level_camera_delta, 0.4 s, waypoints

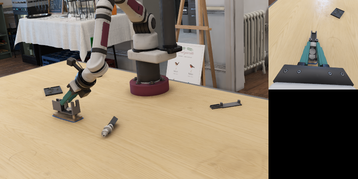R -294 437 1320, -60 62 50, 65 1 76, 20. Camera 505, -3 30 95, 100 9 0

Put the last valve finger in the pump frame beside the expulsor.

R500507502498500497480
